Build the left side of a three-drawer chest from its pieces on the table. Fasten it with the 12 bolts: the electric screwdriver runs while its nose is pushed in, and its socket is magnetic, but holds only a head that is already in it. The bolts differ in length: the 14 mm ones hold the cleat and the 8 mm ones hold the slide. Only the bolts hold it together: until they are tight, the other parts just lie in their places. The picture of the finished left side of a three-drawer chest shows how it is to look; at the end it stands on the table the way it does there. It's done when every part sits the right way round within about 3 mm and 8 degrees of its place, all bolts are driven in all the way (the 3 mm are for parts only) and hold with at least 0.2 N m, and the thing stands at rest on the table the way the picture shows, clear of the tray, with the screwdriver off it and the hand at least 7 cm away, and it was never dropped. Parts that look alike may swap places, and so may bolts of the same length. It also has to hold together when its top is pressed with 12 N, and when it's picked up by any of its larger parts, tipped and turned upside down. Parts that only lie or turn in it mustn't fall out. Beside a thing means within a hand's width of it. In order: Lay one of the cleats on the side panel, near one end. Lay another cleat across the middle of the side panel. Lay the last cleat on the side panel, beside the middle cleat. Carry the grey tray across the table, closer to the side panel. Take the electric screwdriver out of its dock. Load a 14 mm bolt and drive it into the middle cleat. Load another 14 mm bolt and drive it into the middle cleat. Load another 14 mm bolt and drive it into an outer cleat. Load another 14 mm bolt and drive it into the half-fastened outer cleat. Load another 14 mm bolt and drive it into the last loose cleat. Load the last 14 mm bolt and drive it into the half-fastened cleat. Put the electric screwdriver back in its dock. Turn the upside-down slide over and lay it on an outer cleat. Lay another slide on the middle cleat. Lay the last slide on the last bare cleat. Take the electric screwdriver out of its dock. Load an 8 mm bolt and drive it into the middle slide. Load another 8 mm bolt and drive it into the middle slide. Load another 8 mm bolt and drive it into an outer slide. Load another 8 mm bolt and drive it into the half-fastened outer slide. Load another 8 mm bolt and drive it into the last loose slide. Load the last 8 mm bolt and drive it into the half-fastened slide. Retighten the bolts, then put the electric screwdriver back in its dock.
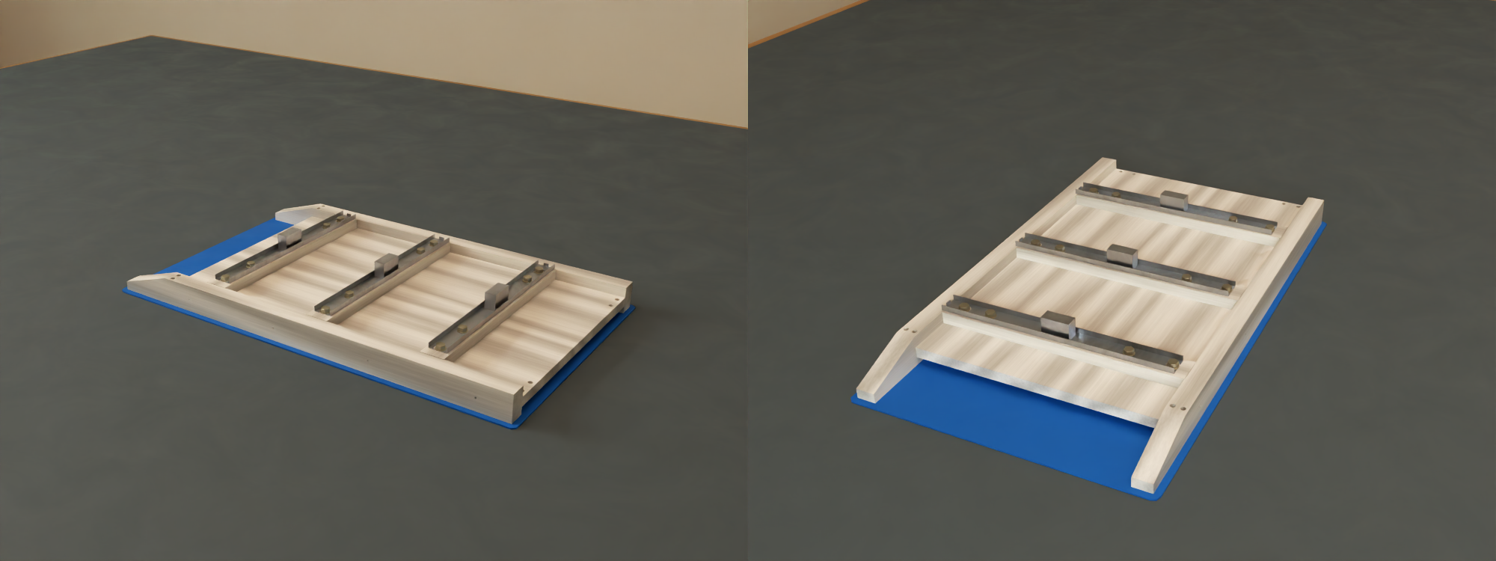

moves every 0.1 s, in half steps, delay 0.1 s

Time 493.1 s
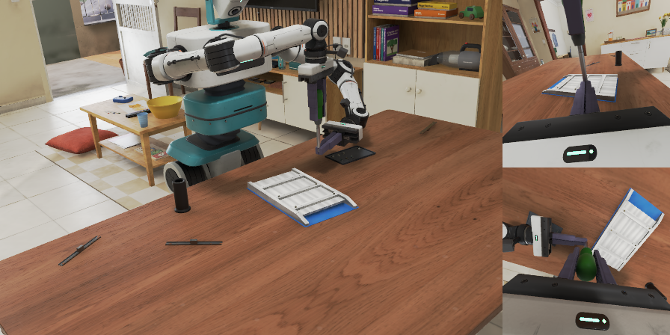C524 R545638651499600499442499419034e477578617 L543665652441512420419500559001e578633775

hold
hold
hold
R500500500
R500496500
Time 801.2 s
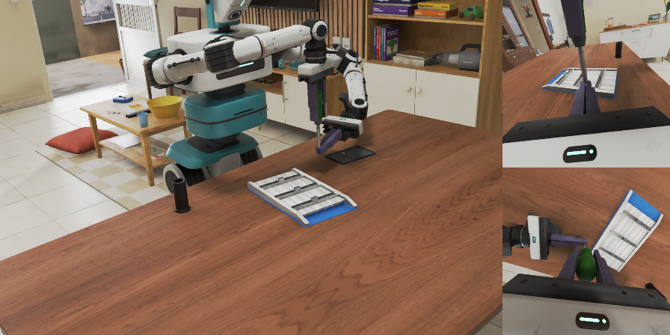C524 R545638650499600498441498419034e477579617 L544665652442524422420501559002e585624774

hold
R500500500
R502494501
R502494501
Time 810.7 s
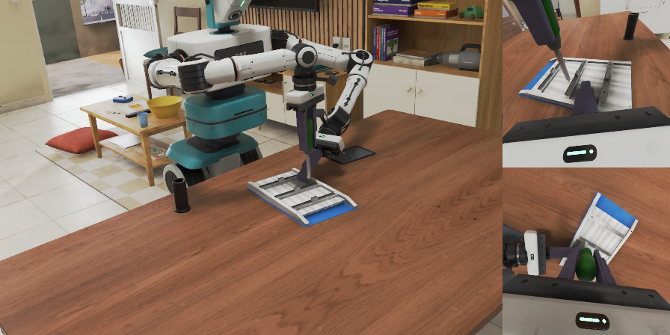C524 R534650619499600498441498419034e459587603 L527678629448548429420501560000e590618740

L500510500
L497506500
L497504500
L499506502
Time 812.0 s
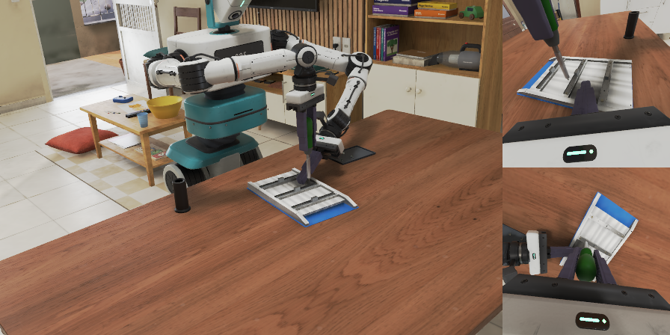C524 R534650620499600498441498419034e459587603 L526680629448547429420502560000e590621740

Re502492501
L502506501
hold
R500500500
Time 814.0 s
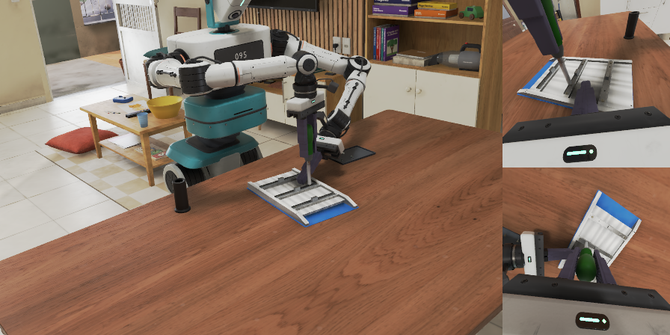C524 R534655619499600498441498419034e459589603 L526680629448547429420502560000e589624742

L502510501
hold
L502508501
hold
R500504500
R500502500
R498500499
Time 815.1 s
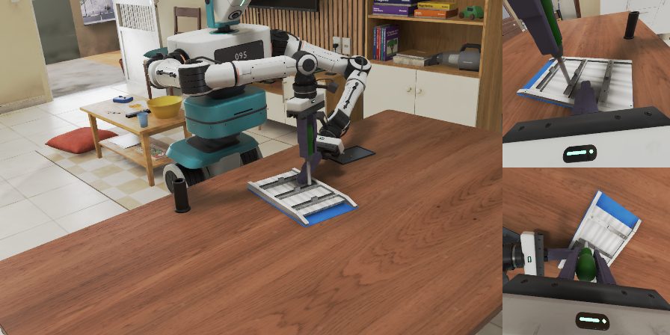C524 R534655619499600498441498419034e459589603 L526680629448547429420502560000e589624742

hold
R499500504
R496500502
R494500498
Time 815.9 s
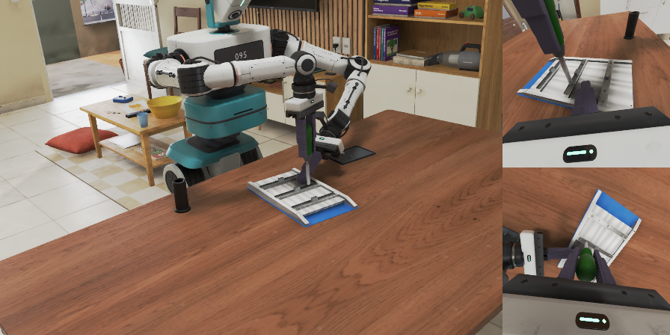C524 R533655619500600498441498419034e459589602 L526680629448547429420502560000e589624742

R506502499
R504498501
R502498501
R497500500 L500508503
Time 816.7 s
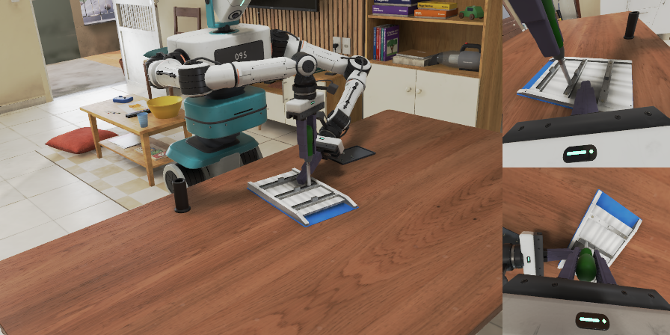C524 R534656619500600498441498419034e459589602 L526680629448547429420502560000e589624742

hold
hold
hold
hold
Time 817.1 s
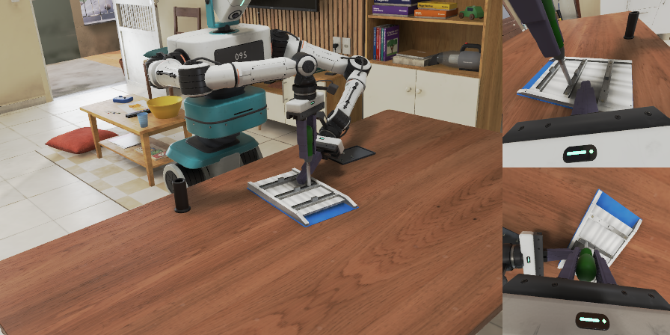C524 R534656619499600498441498419034e459589602 L526680629448547429420502560000e589624742

hold
R500500500
R500506500
R500510500
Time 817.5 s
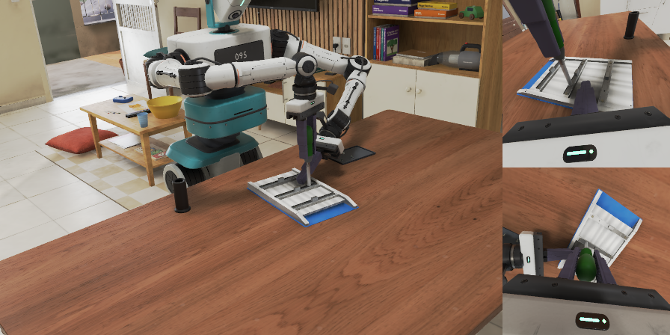C524 R534656620499600498441498419034e459589602 L526680629448547429420502560000e589624742

R500514500
hold
R502510501
R502510501
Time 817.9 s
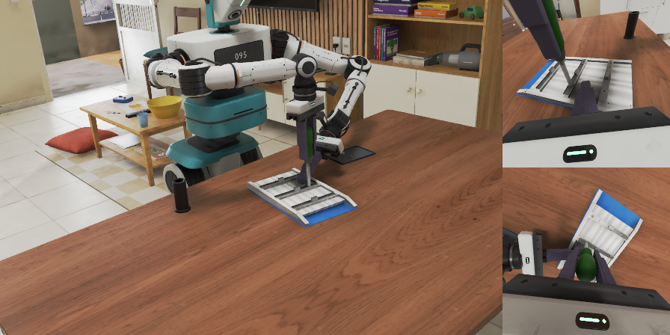C524 R534657620499600498441498419034e459590602 L526680629448547429420502560000e589624742

R500512500
hold
hold
R498510499
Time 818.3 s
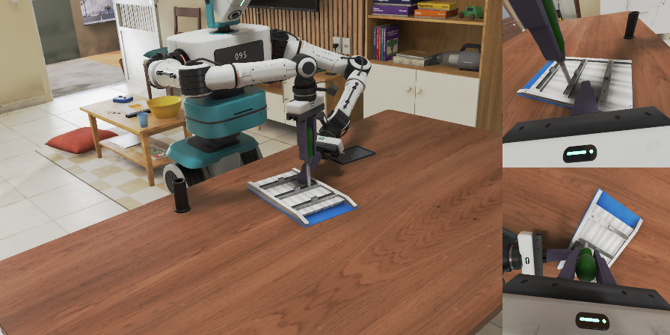C524 R534657620499600498441498419034e459590602 L526680629448547429420502560000e589624742

R500512497
hold
R501510498
R503510500
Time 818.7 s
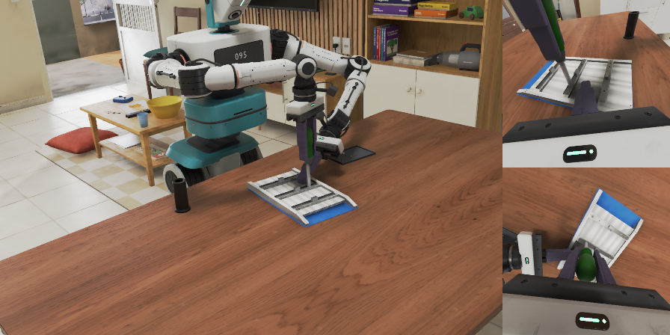C524 R534657619500600498442498419034e459590602 L526680629448547429420502560000e589624742

hold
R503512500
R500512500
hold
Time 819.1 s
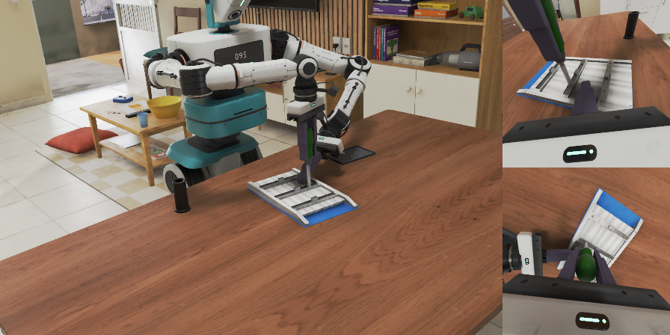C524 R534657620499600498442498419034e460590603 L526680629448547429420502560000e589624741

R500512500
hold
hold
R500512500
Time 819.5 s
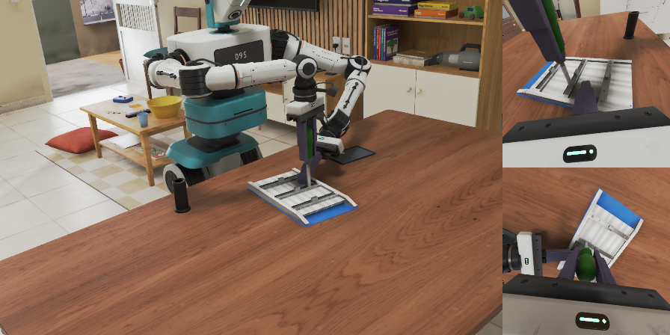C524 R534657620499600498441498419034e459590603 L526680629448547429420502560000e589624742

hold
R501512498
R501512498
R500512500
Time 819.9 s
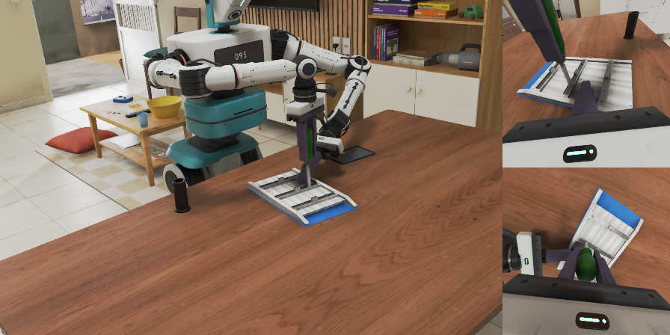C524 R534658620499600498442498419034e459590602 L526680629448547429420502560000e589624742

R500512500
hold
hold
R500514500
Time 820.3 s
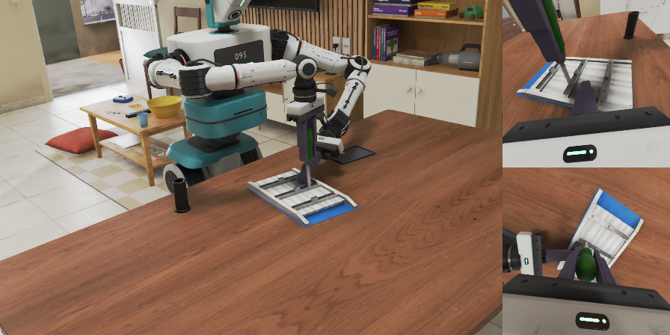C524 R534658620499600498442498419034e459590602 L526680629448547429420502560000e589624741

hold
hold
hold
hold
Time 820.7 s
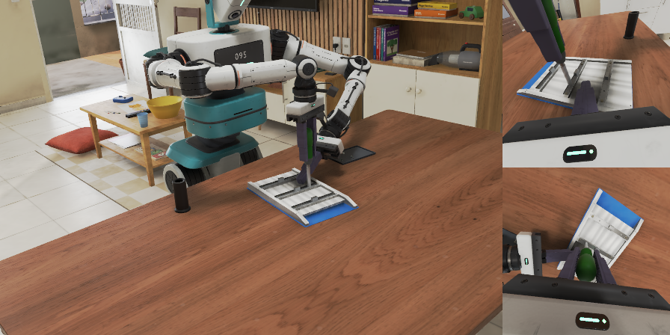C524 R534658620499600498441498419034e459590602 L526680629448547429420502560000e589624741

hold
R501512498
hold
R500512500
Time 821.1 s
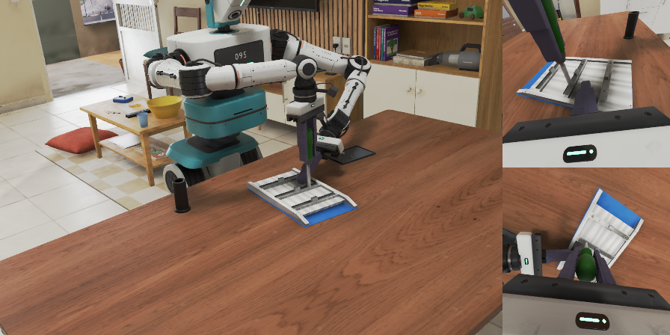C524 R534658620499600498441498419034e459590602 L526680629448547429420502560000e589624742

hold
hold
Re501550498
hold
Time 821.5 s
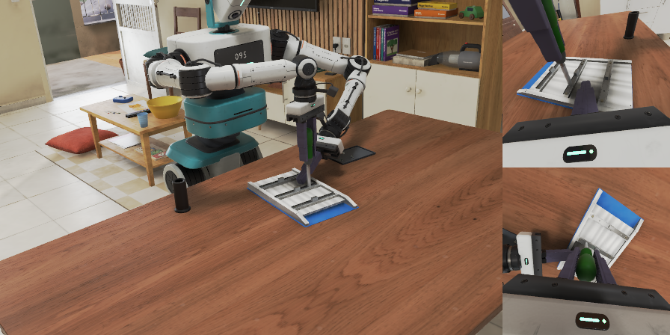C524 R534658620499600498441498419034e459590602 L526680629448547429420502560000e589624742

hold
hold
hold
hold
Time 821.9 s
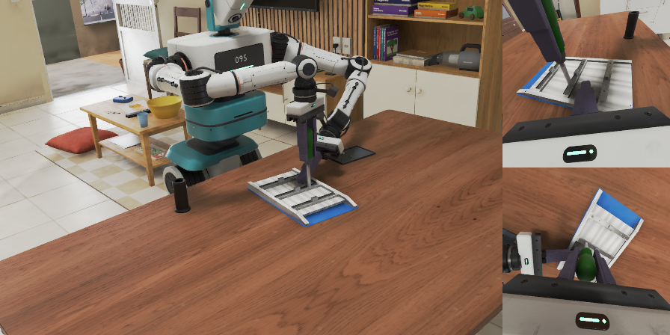C524 R534658620499600498441498419034e460596602 L526680629448547429420502560000e590624741

R500504500
R500498500 L502510501
R500500500
hold
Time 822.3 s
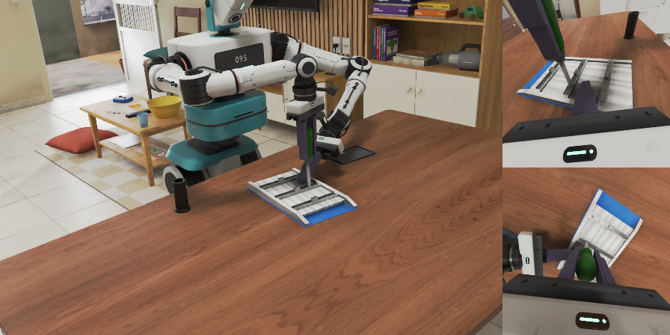C524 R534657620499600498441498419034e459596602 L526680629448547429420502560000e589624741

hold
hold
hold
hold
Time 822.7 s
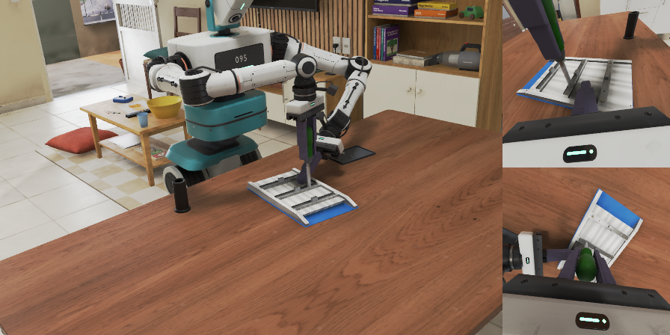C524 R534657620500600498441498419034e459595602 L526680629448547429420502560000e589624741

hold
hold
hold
hold
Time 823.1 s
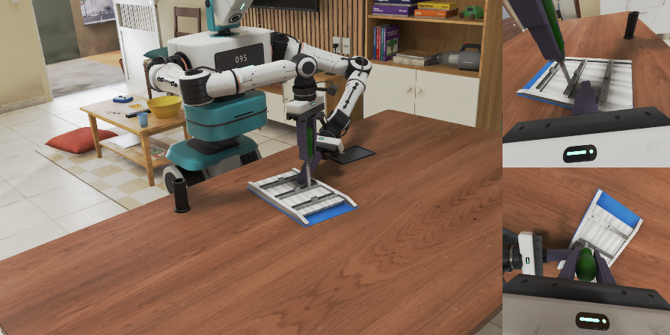C524 R534657620500600498441498419034e459596602 L526680629448547429420502560000e589624741

hold
R500504500
R500500500
R500494500
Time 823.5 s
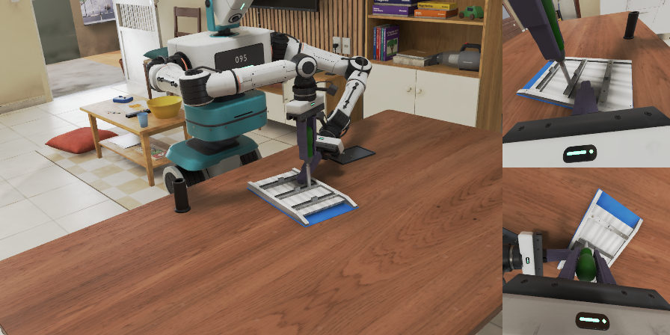C524 R534657620500600498441498419034e459595602 L526680629448547429420502560000e589624741

R500486500
R500480500
R500484500
R500488500 L503508503
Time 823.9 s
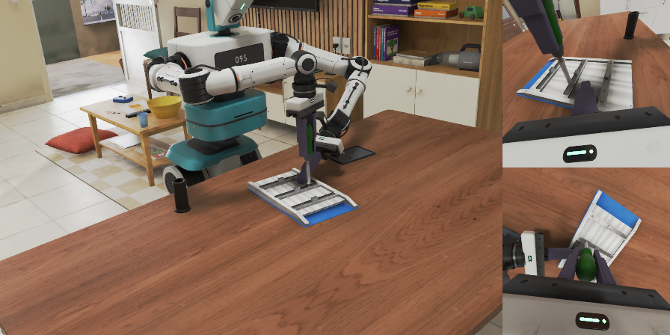C524 R534654620500600498441498419034e459594602 L526680629448547429420502560000e589624741

L503498503
L503488503
L500486500
hold
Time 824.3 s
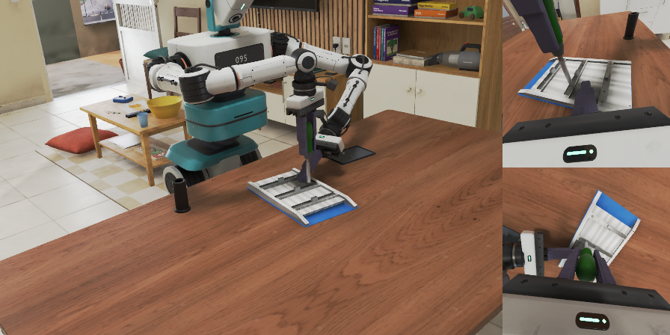C524 R534653620499600498441498419034e459594602 L526678629448548429420501560000e590623741

L500498500
hold
hold
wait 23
R500492500 L500494500
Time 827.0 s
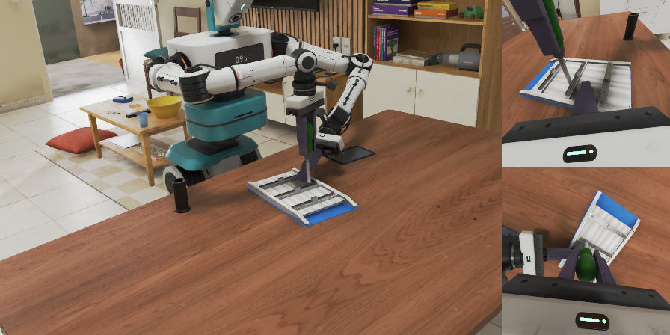C524 R534653620499600498441498419034e459594602 L526678629448548429420501560000e590622741

R500484500 L502484501498500499500
R499468504 L510480510497504487500
R500454513 L520482519493510474500
R500444528 L531488531492516460500
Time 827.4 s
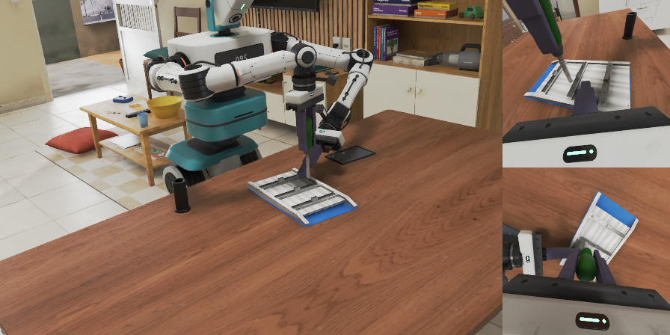C524 R534648620500600498441498419034e459592603 L528675631450550429421508561000e591618742

R500438547 L538498542491520451514
R500434560 L541502544492524447506e507448526
R499432564e518446525 L541504544493526445507
R498440556502500501500e512446526 L542502543495530447500e503464528
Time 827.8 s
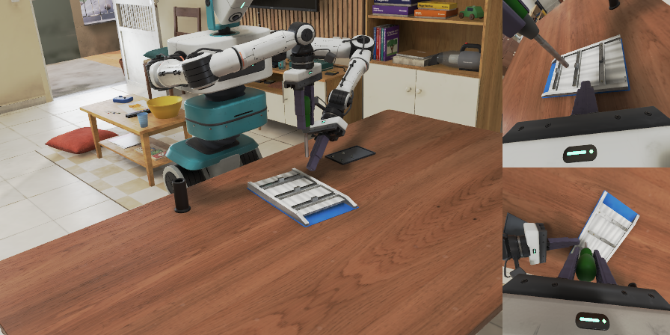C524 R534634631500600498442498419034e463585605 L536674639460562433441539571000e593606747

R499454546 L544504547496530448500
R499466533 L544500544498532449500
R501480521 L544504544500534450504
R500488510 L545502543502536450500e498468522
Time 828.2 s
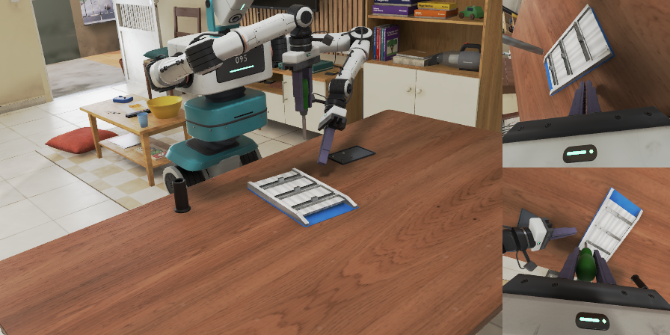C524 R533626640499600498441498419034e465576610 L546675650472574439479558579006e594600754

R500494503 L544502544505536453500
R500498500 L543500546507538454500
L543500548507540454503
L544502547509540455500e496476517
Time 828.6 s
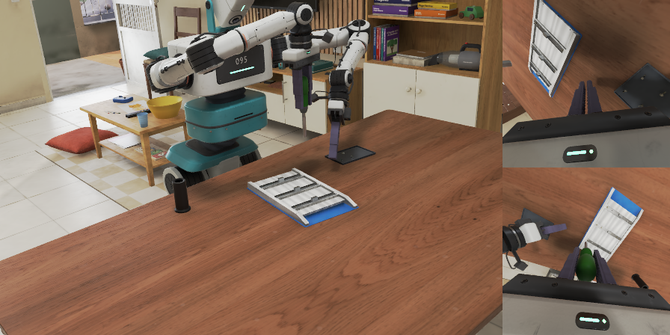C524 R534625641499600499441498419034e466576611 L556675660484583447524555580008e593594759

L546500545512540458500
L546500545514542457500
L547500547516544459500
L546498545518542463500e496496515
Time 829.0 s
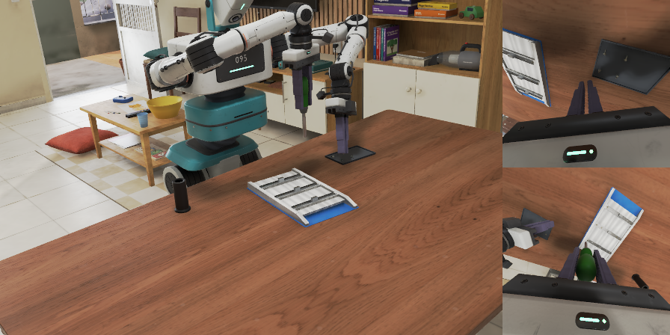C524 R534625641499600499441498419034e466575611 L566675670498590457563534569008e592590763

L544498544519542464505
L538504539518538468500
L529514531515530476500
L516522518511518486500
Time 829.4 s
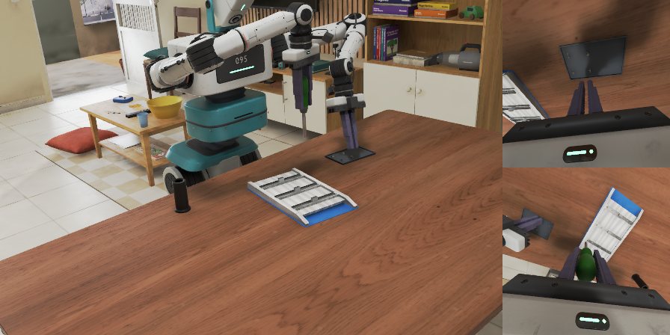C524 R534625641499600499441498419034e466576611 L575675679510594468587507549009e591589766

L505522507504506495497
L502516501
L499506502500500500500
hold
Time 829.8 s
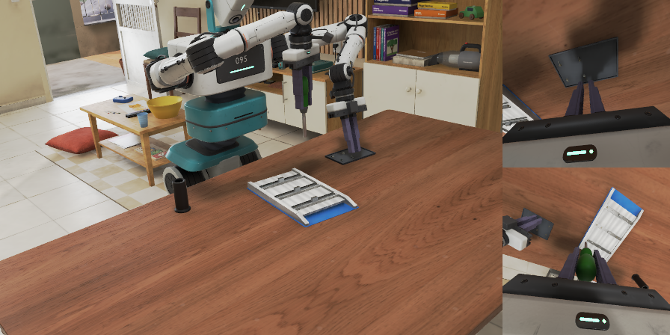C524 R534625641499600499441498419034e466576611 L577679680512595470589502545011e591590766

L498500499
hold
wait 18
L500502500
L500510497500504500500e503510497
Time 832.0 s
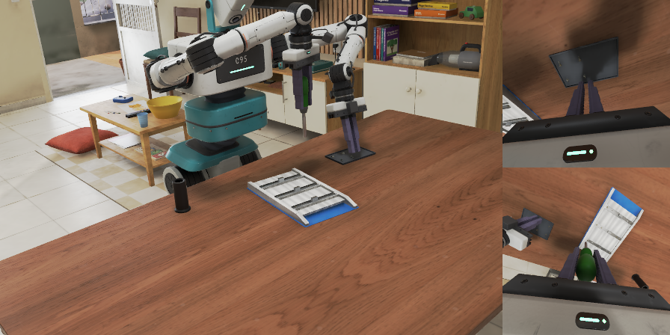C524 R534625641499600499441498419034e466576611 L577679680512595471590502544010e592590765

L498516496
L500518497500504500500e504516495
Re500500500 L500514497
L500510500
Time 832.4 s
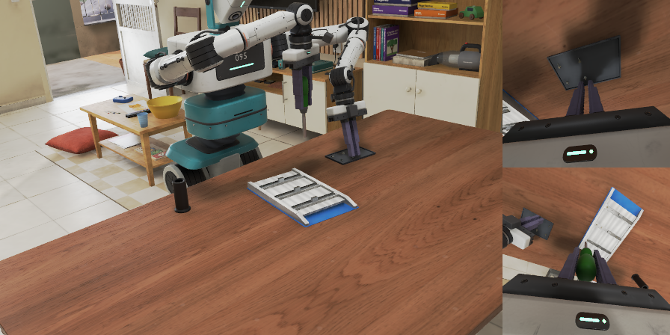C524 R534625641499600499441498419034e466574610 L576682679511595471591502542010e592593764

L500506500
hold
hold
L499502502500500500497
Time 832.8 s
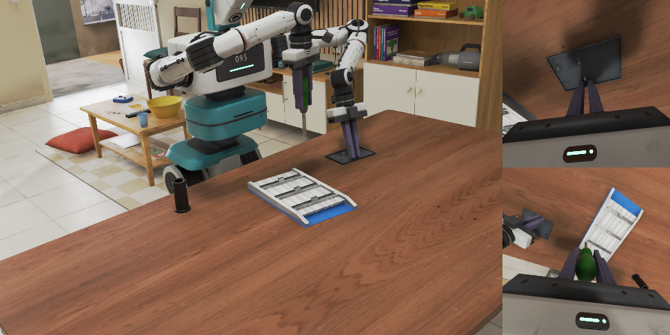C524 R534625641499600499441498419034e466575611 L577683679511595470591502542010e592595765

hold
L500500500500500500504
hold
hold
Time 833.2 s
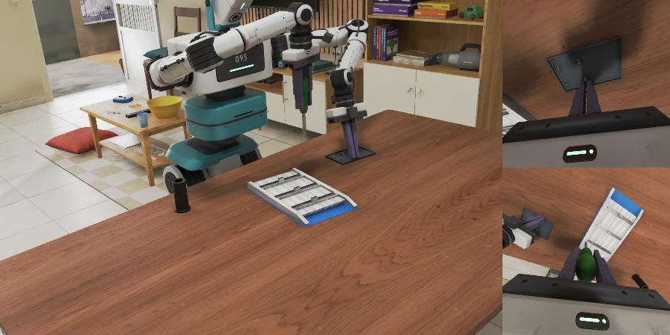C524 R534625641499600499441498419034e466575611 L576684680511595470591502542004e592595765

L497500503
L498500506e499494502
L496500507
L496498507
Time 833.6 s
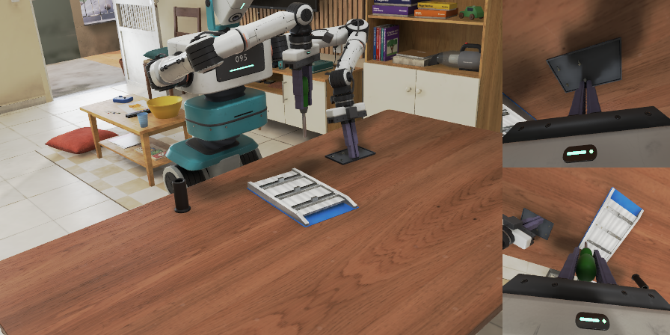C524 R534625641499600499441498419034e466575611 L576684680512595470591502542004e592594765

L498500506504500501500
L499500502507500504500
L500502500512500505500
L500502503515500507500
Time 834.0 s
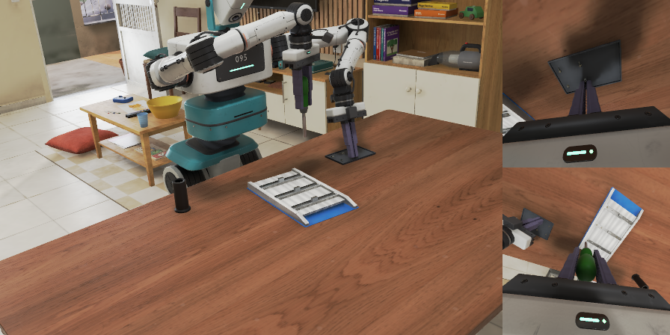C524 R534625641499600499441498419034e466575611 L576684681510596474591502542004e592594764

L500502500519500508500
L500502500522500511500
L497502500521500509500
L497500500518500510500
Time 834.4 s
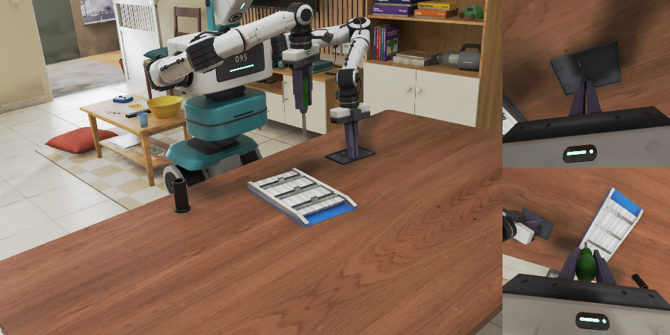C524 R534625641499600499441498419034e466575611 L576684681503599489591502542004e593592756

L497500500513500506500
L500502500510500503500
hold
L499500502
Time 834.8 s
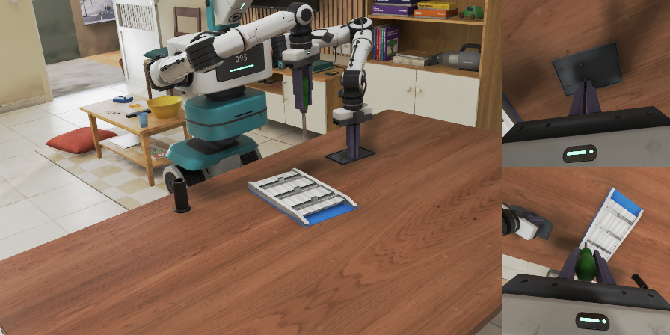C524 R534625641499600499441498419034e466575611 L575684681499600498591502542004e593591749

L500502503
L500504500
L500504500
hold
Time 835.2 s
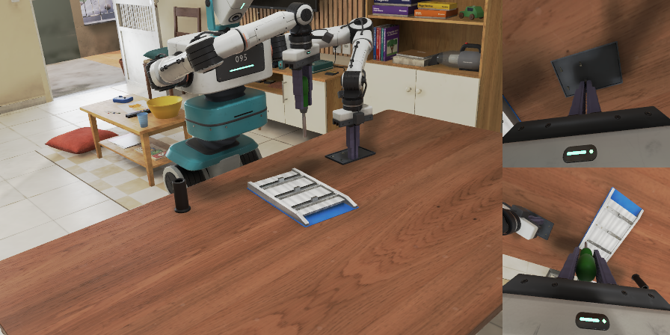C524 R534625641499600499441498419034e466575611 L575685681499600498591502542004e593591749

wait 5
L500500500500500500497
hold
hold
hold
hold
